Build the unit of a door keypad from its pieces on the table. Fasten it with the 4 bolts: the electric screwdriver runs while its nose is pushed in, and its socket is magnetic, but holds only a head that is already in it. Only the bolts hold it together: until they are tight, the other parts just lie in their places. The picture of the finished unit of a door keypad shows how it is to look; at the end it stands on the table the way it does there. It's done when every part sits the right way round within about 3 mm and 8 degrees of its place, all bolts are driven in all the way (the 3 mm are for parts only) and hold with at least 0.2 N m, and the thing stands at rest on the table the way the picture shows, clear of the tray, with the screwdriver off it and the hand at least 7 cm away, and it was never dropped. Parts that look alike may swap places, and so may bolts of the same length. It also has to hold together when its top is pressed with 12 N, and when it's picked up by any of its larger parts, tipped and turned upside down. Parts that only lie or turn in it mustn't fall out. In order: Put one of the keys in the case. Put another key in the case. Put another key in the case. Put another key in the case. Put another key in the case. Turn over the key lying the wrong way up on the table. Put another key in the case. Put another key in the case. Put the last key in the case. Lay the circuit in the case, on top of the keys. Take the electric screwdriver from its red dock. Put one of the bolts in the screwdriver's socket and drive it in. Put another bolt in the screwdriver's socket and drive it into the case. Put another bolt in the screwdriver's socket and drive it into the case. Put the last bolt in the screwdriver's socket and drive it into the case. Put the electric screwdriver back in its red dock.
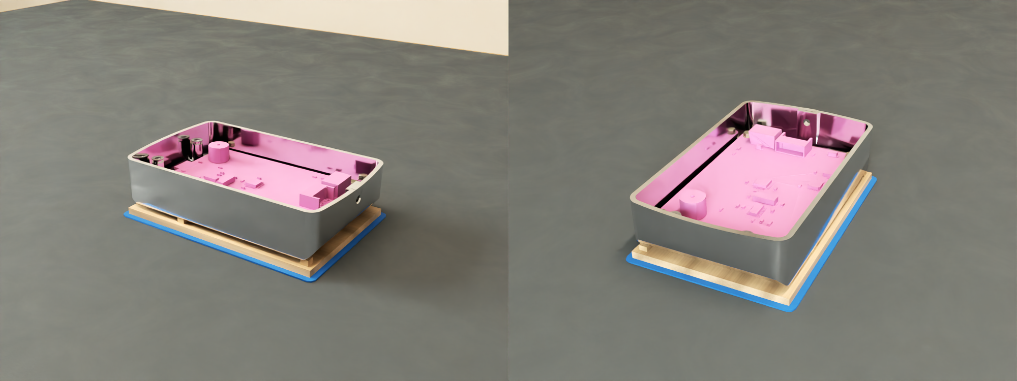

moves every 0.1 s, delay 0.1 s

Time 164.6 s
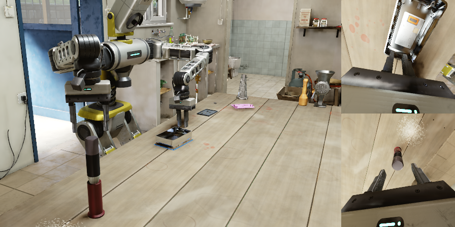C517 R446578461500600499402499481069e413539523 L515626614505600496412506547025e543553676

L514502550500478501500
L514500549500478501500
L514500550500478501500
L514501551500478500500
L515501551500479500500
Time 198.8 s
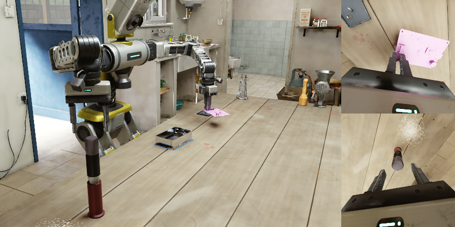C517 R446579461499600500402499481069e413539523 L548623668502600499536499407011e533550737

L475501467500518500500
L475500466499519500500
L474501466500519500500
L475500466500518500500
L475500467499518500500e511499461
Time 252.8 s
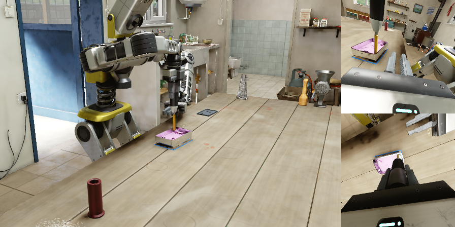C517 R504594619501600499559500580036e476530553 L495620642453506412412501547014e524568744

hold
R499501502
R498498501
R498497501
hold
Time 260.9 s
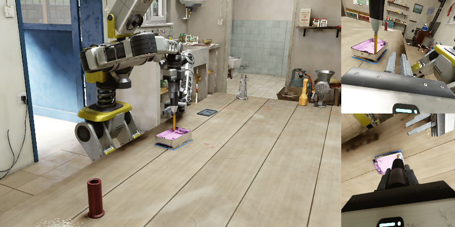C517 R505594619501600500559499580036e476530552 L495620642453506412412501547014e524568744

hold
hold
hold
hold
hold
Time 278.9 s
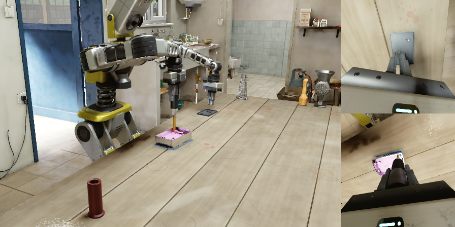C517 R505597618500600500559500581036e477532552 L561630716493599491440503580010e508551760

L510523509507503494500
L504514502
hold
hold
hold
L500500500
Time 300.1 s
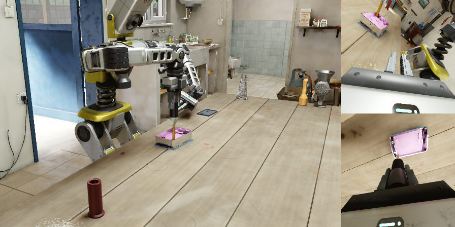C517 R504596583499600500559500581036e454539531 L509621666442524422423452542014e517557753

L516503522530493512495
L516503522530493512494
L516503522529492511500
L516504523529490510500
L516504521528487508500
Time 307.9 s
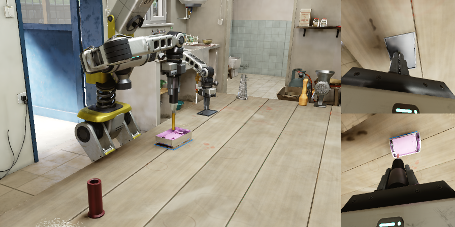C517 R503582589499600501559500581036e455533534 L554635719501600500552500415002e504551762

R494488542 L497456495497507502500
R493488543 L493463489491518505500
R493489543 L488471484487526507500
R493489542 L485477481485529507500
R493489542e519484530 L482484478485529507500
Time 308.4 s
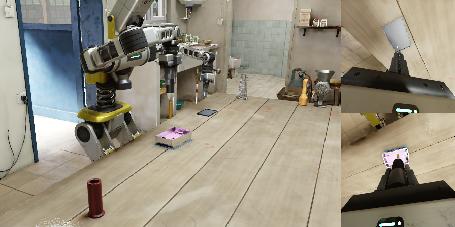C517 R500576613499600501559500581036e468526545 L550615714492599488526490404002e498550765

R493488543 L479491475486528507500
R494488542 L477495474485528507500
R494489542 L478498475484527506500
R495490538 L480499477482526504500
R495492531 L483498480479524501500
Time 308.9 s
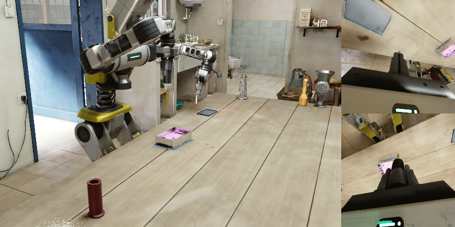C517 R496571636499600501559500581036e478519563 L538611701469590471477463410002e501550763

R497494520 L486498481476522499500
L486498482476522499500
R500498501 L486497483476522499500
R500499499 L486497483476522499500
L486497483475520497500
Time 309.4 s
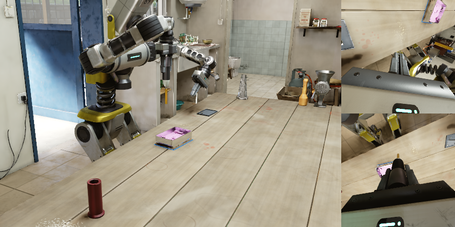C517 R495569643500600501559499581036e480516572 L530610691452573451446432451002e502551763

L486497482473516494500
L486497481471513491500
L485497481471511490500
L485497481471511490500
L486496482470511490500
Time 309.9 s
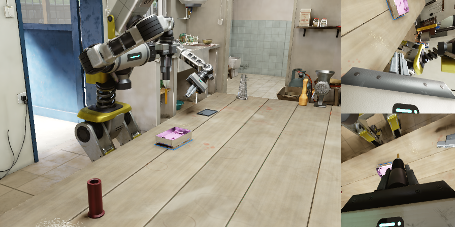C517 R495569643500600501559499581036e480516571 L522608681444550434429429506002e504551762

L484496478471508489500
L480498472474504487500
L477502469476501486500
L478507469477499486500
L480512471478498486500
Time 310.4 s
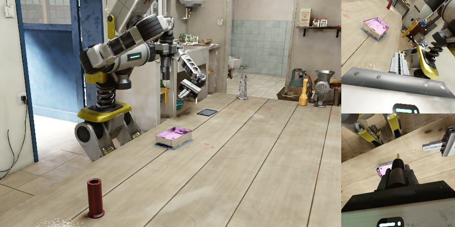C517 R495569643500600501559499581036e480516571 L511608666445526421419460543002e507553760

L482517475480497486500e521510486
L483520478482497487500
L485521480484498488500
L486518479488499491500
L486512477493499495500
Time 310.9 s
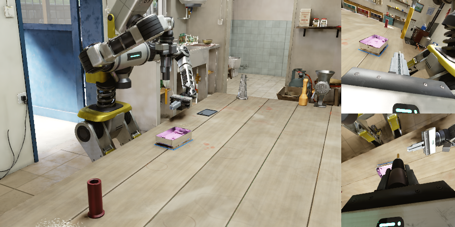C517 R495569643500600501559499581036e481516571 L501618653452508413412495548002e518560752

L486506476496499498500
L487502477
L490500483500500499500e509507490
L496500492
hold
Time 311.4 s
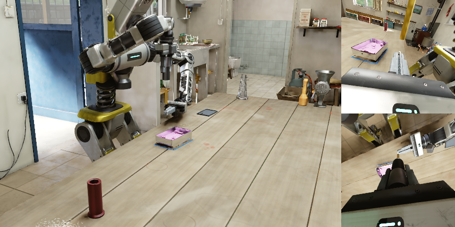C517 R495569643500600501559499581036e481516571 L495620642453505412412501547002e524568744

hold
hold
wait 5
R500500500
R500508500
R500516500
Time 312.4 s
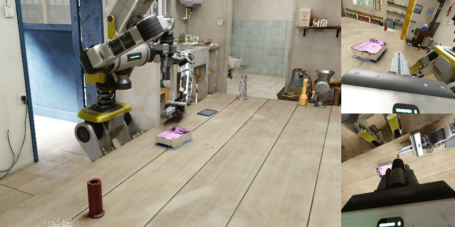C517 R495569643500600501559499581036e480516571 L495620642453506412412501547002e525568744

R499517500
R499513500
R499508500 L500499500
R500504500
R500502500e500498501
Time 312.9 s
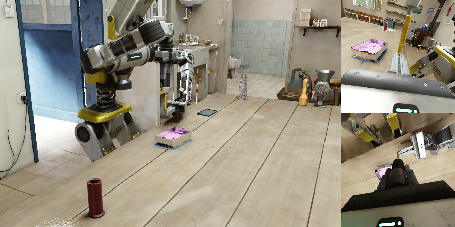C517 R495577643500600501559499581036e482520571 L495620642453506412412501547002e525568744

R500504500500504500500
R499503500500520500500 L499498500
R499502500500537500500
R499501499500546500500
R500500499500542500500e491484502 L500499500500500500496
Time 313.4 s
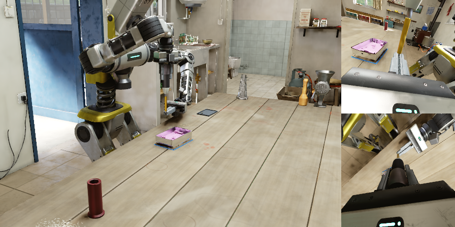C517 R495578643500600501585499553036e481517571 L495620643453506412412501547002e525568744

R500500499500508500500
R500500499500470500500
R500500499500452500500 L500499500499500501508
R500500499500449500500
R500500500499450500500e507514500
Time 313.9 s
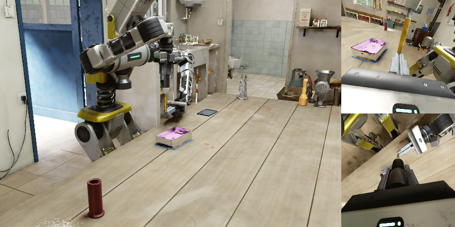C517 R495578642500600502569499572036e481518571 L495620642453506412412501547002e524568744

R500500501499450500500 L500499500
R500500501500450500500
R500500501500458500500
R500500501500492500500
R501500502500529500500e496489501
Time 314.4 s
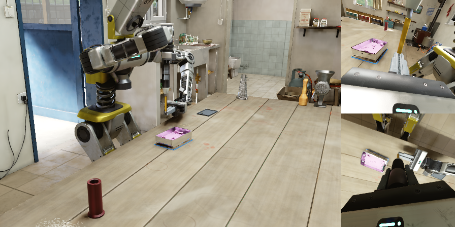C517 R495578642499600500494500600036e485526571 L495620642453506412412501547002e524568744

R501500501500547500500
R500500500500550500500
R500500500501550499500
R500500500501550499500e492483500
R500500500501551500500
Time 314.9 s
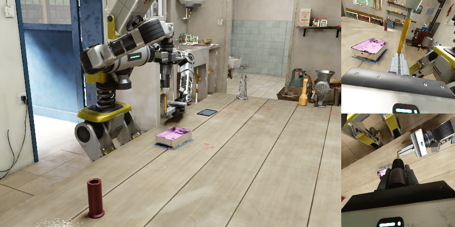C517 R495578643499600501573500569036e482519571 L495620642453506412412501547002e524568744

R500500500500544500500
R500500500500508499500
R500500500501474499500
R500500500501474500500
R500500500500489500500
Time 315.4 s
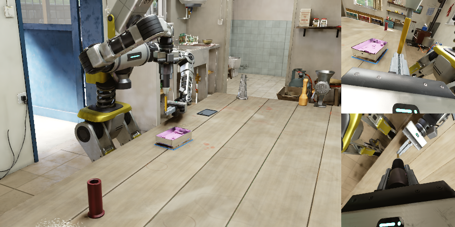C517 R495578643500600501585499552036e480516571 L495620642453506412412501547002e525568744

hold
hold
hold
L500500500500500500515
L500500500500500500512
hold
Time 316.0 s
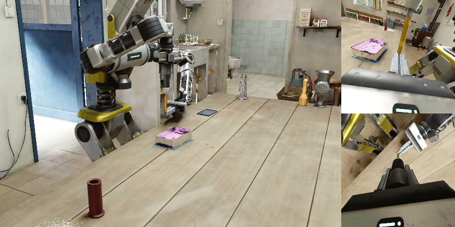C517 R495578643500600501583500556036e481517571 L495620642453505412412501547016e525568744

hold
R502493498500499500500
R505483494500496500500e494494495
R512481484501493500500
R521489472500492500500
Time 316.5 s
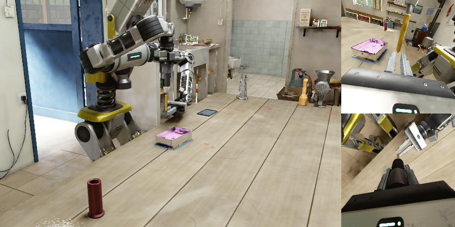C517 R496575641500600501581500558036e480516570 L495620642453505412412501547014e525568744

R528499463500491500500
R529505460500491500500
R527509463500491500500
R524513467500491500500e495513483
R522517470500492500500
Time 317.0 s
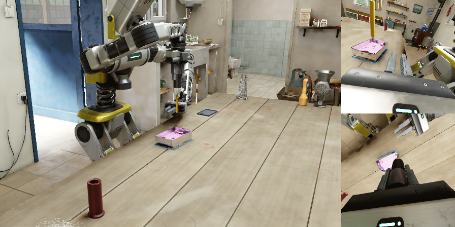C517 R510575623499600502571499571036e477523558 L495620642453506412412501547014e525568744

R520520472499492499500
R518520475499493499500
R515516480500495500500
R510510486500497500500
R504504494500498500500
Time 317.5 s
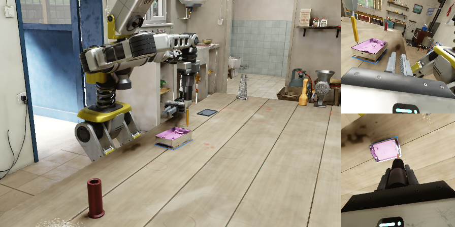C517 R520585608499600501560499580036e475531551 L495620642453506412412501547014e525568744

hold
hold
hold
hold
hold
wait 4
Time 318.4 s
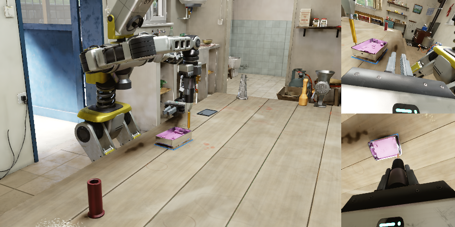C517 R521587606499600501559500581036e475532551 L495620642453506412412501547014e525568744

hold
R500500500
R499505500
R499509500
R499510500
R499508500
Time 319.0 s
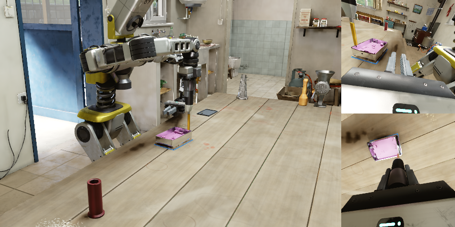C517 R521590606500600501559499581036e475533550 L495620642453506412412501547014e525568744

R500506500
R500504500
R500502500
R500501500
R500501500
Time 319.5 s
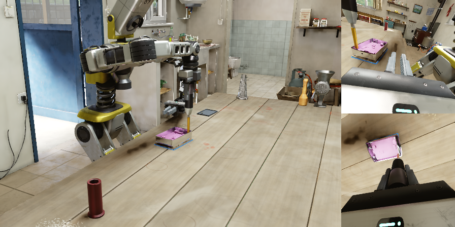C517 R521593606499600501559500581036e475535550 L495620642453506412412501547014e525568744

R500501500
hold
R499500500
R499501500
R500501500
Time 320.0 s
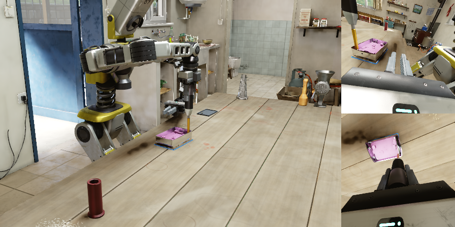C517 R521594606500600501559500581036e475536550 L495620642453506412412501547014e525568744

hold
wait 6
R500500500
R500501500
R500503500
R500503500
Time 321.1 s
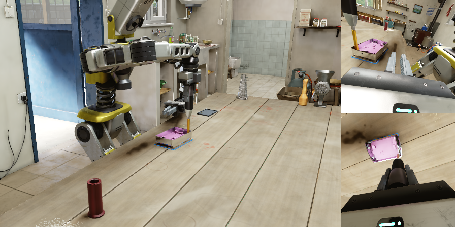C517 R521595606499600501559500581036e476536550 L495620642453506412412501547014e525568744

R500505500
R500507500
hold
R500505500
hold
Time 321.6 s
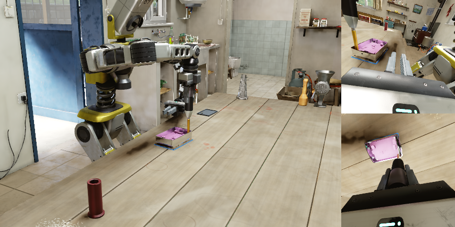C517 R521596606499600501559500581036e476537550 L495620642453506412412501547014e525568744

hold
hold
hold
hold
hold
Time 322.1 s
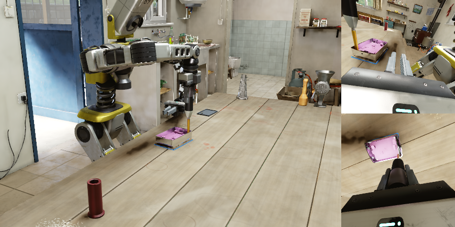C517 R521596606499600501559500581036e476537550 L495620642453506412412501547014e525568744

hold
hold
hold
L500500500
hold
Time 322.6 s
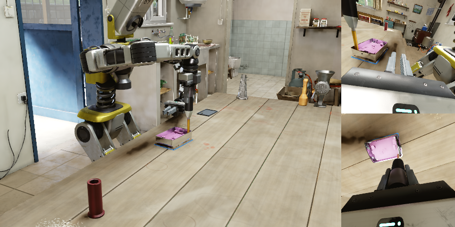C517 R521596606499600501559500581036e476537550 L495620642453506412412501547014e525568744

hold
hold
hold
hold
hold
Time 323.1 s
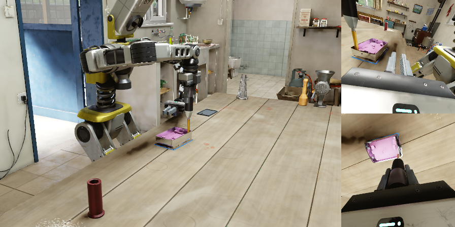C517 R521596606499600501559500581036e476537550 L495620642453506412412501547014e525568744

hold
L501500501
R500505500 L506500510
R500507500 L512500522500500499500
R500507500 L518501530501504494500
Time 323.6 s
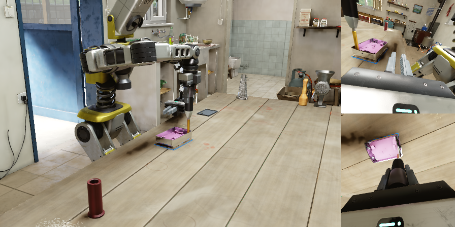C517 R521596606499600501559500581036e476537550 L496620644453506412412501547014e524567745

L521502533503510488500
L523503532504516483500
L523504531505519478503
L524505530506520476500
L525505531506521475496
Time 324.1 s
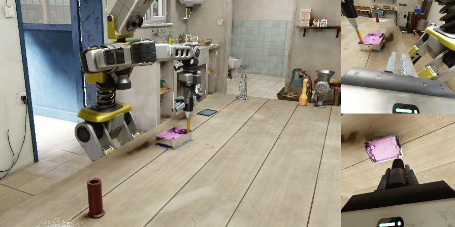C517 R521597606499600501559500581036e476537550 L507621661440524424426519565017e519559752

L526506531506521475500
L527506531506521475500
L528505531506521475500
L529505531505521475500
L530505531505521475500
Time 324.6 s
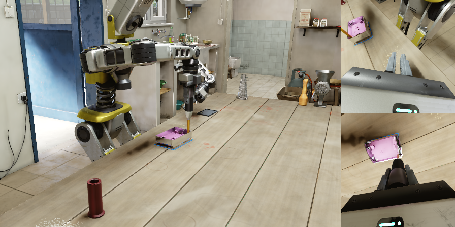C517 R521597606499600501559500581036e476537550 L521624678436561453469535588013e518555753

L530504531506521475503
L530504530506521475500
L531503529506521475500
L529504527506521475495
L527506525506520476494
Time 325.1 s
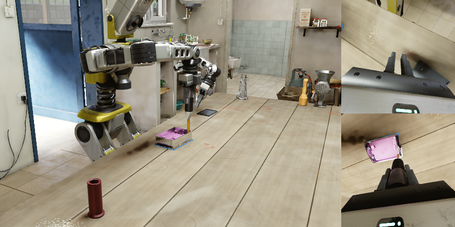C517 R521597606499600501558500581036e476537550 L538626695459590482522528593016e515553755

L527513523506520476500
L526521522505519477500
L519523516504515483500
L511521509503509490500
L505514503501504495500
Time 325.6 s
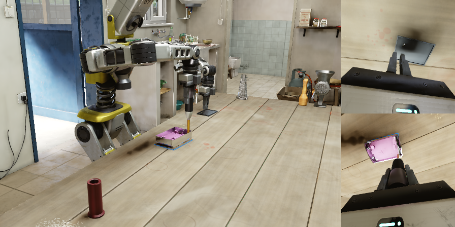C517 R521597606499600501559500581036e476537550 L552634707496600499559503580009e510553759

L501506501
hold
L500500500
hold
hold
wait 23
